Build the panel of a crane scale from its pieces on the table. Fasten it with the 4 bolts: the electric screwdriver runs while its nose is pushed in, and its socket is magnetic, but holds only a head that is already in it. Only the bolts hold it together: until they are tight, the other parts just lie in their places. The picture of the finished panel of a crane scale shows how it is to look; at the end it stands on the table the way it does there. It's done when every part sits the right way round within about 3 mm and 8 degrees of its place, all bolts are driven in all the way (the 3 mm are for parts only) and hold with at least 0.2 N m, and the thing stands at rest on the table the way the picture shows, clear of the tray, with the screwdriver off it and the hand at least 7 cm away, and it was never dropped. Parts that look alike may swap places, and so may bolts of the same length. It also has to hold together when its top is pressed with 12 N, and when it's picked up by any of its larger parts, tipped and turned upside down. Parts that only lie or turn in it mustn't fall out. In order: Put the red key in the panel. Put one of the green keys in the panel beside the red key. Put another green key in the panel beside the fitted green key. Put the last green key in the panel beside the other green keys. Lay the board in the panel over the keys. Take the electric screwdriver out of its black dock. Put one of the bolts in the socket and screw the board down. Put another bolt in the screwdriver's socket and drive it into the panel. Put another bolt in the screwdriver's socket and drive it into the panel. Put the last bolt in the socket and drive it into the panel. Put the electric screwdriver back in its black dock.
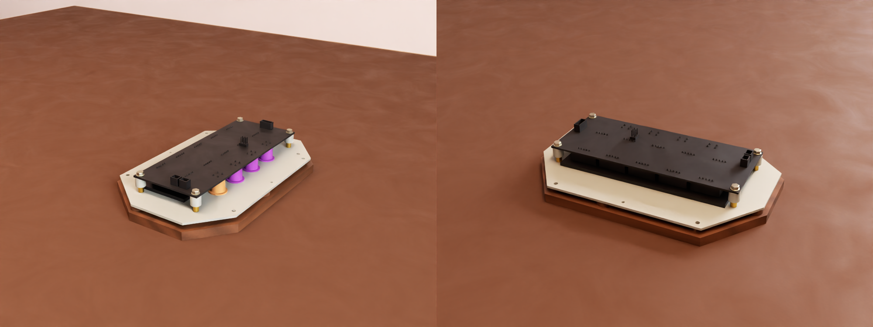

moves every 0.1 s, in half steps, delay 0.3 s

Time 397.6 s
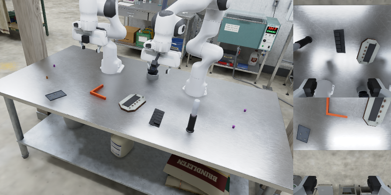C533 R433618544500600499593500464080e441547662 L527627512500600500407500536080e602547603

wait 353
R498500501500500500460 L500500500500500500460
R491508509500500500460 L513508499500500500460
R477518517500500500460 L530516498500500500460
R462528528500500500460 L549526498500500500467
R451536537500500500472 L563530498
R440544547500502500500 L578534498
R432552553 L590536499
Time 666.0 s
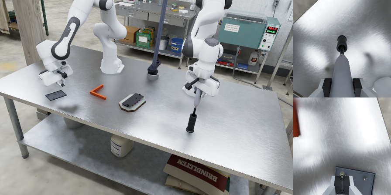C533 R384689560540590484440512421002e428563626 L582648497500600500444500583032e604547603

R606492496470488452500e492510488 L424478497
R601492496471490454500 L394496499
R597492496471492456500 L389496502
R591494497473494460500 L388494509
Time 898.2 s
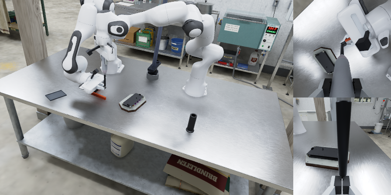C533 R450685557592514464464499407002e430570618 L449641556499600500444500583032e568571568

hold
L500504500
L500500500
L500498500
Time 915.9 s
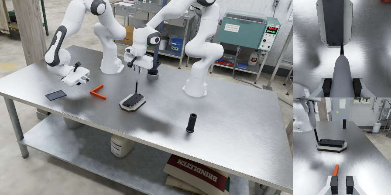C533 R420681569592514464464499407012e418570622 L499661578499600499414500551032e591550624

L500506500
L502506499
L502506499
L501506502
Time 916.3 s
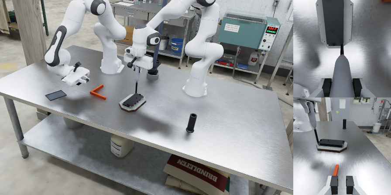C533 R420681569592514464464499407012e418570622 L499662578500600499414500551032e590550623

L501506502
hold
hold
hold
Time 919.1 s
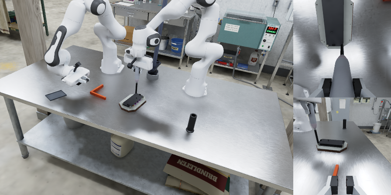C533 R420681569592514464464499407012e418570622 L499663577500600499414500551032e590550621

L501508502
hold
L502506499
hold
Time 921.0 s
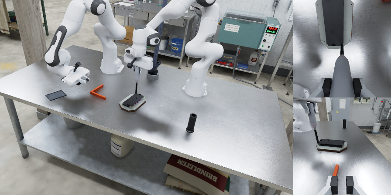C533 R420681569592514464464499407012e418570622 L499663577499600499414500551032e590550622

L500500500
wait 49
L504500498501500502500
L507500497502500505500
L514500492506500508500
L519500489508500512500
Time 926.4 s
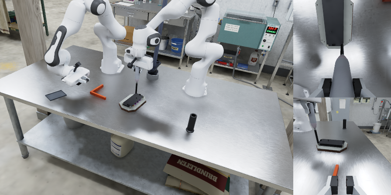C533 R420681569592514464464499407012e418570622 L500663577499600500414499551032e590550623

L523502488508500514500
L521502488508500514500
L522504486508500514500
L522504486508500514500
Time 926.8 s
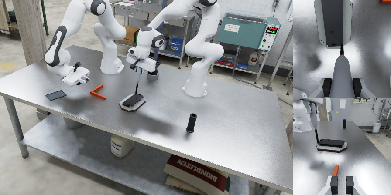C533 R420681569592514464464499407012e418570622 L503663576490599504415490551032e593549624

L522504486508498512500
L520504487507498510500
L519504489507500510500
L519506489505500511500
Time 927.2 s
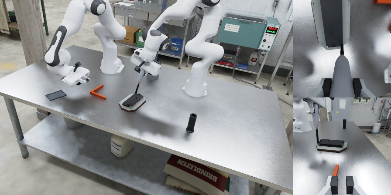C533 R420681569592514464464499407012e418570622 L508664572477597513417474550032e597549624

L516504491503500507500
L512502492502498505500
L508498494501498502500
L506492495501500502500
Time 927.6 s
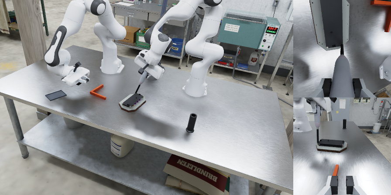C533 R420681569592514464464499407012e418570622 L511665570469594517420465548032e598548623

L506482495
L509474496
L516466491
L520458480
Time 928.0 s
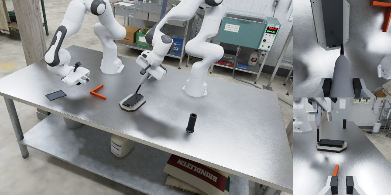C533 R420681569592514464464499407012e418570622 L513664569467593519421462547032e599548623

L532458464499500498500
L550462445498500495500
L564468432496500491500
L569470425495498489500
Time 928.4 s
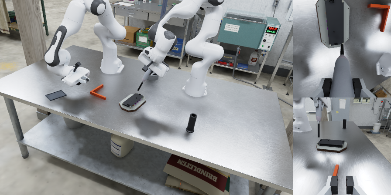C533 R420681569592514464464499407012e418570622 L517657566467593518421462548032e603549630

L570474422492498488500e489502505
L570476422492500488500
L571476424492500488500
L571476424492500488500
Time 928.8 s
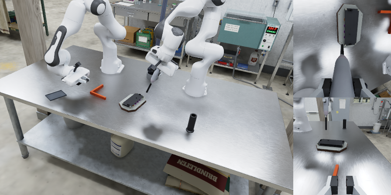C533 R420681569592514464464499407012e418570622 L530650552473595515418469549032e604550634

L571476424494500487500
L573476423493500485500
L573476423492498486500
L574478425492498488500
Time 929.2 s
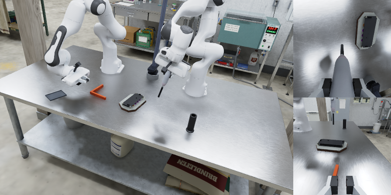C533 R420681569592514464464499407012e418570622 L545645536481598510416479551032e602550632

L575480422492500488500e487494466
L575480422492500488500
L571478424492500488500
L565480429493500490500
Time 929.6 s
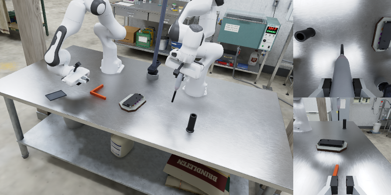C533 R420681569592514464464499407012e418570622 L561641520490599505415489551032e601549627

L555484438494500492500
L548488446
L538494459498500496500
L525504473
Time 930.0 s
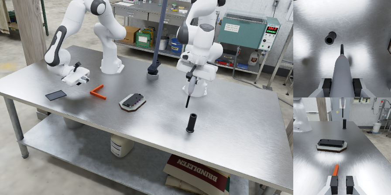C533 R420681569592514464464499407012e418570622 L575637505498600500414498551032e600547618

L509508487
L504504494
hold
hold
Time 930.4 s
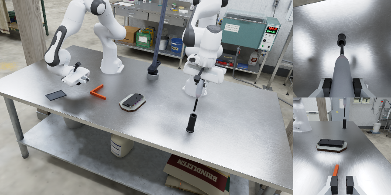C533 R420681569592514464464499407012e418570622 L582636498500600499414501551032e601547611

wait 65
L500506500
L501518502
L501534502
L500546500
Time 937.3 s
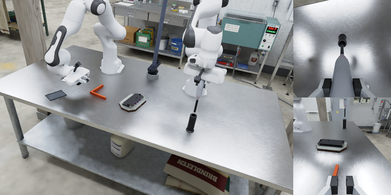C533 R420681569592514464464499407012e418570622 L582637497500600499414501551032e601547610

L500558500
L500564500
L498564501
L501562502
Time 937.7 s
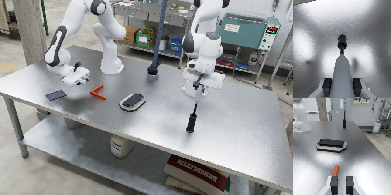C533 R420681569592514464464499407012e418570622 L582645497501600499414501551032e601547608

L501556502
L500548500
L499536498
L500526500
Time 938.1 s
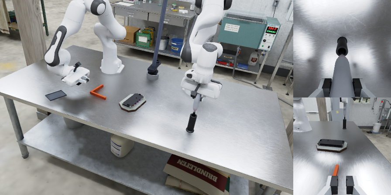C533 R420681569592514464464499407012e418570622 L582659498501600499414501551032e602547600

L501516502
L501510502
L500506500
L499504498
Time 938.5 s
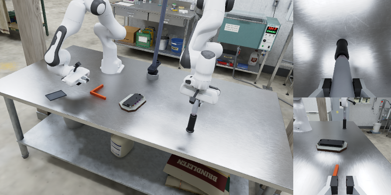C533 R420681569592514464464499407012e418570622 L582666498500600499414501551032e603548593

L500504500
L500504500
L500504500
L500504500
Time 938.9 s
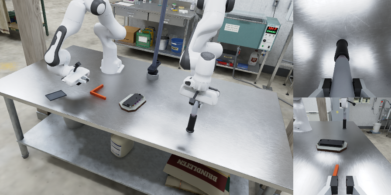C533 R420681569592514464464499407012e418570622 L582668498500600499414501551032e604549592

L498502501501500502500
hold
hold
hold
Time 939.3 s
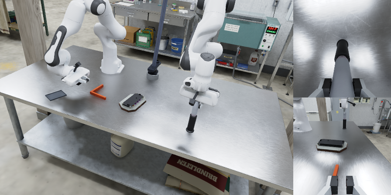C533 R420681569592514464464499407012e418570622 L582669498501600499414501551032e604549591

hold
L498502501501500502526
hold
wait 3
L500490500
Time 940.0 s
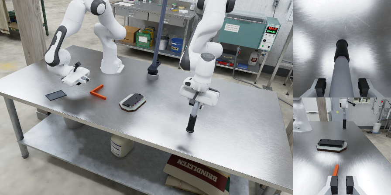C533 R420681569592514464464499407012e418570622 L582669498500600499414500551058e604549591

L500476500
L500458500
L500450500
L500446500
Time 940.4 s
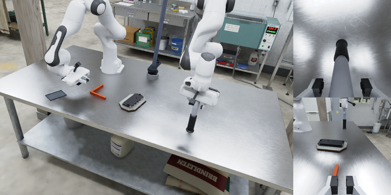C533 R420681569592514464464499407012e418570622 L582668498500600499414500551058e604549591

L500446500
L500452500
L500462500
L500478500
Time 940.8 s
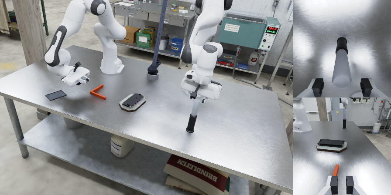C533 R420681569592514464464499407012e418570622 L582657498500600499414500551058e603547599

hold
hold
hold
hold
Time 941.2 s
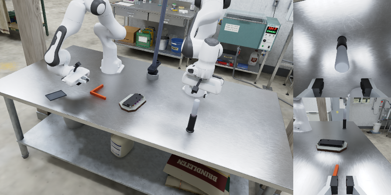C533 R420681569592514464464499407012e418570622 L582650498500600499414500551058e602547604

hold
hold
hold
hold
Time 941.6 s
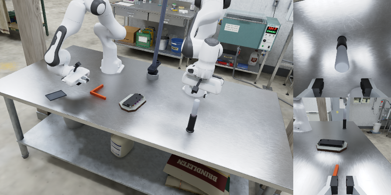C533 R420681569592514464464499407012e418570622 L582650498500600499414500551058e602547604

hold
hold
hold
hold
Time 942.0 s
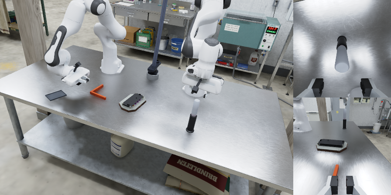C533 R420681569592514464464499407012e418570622 L582650498500600499414500551058e602547604

done
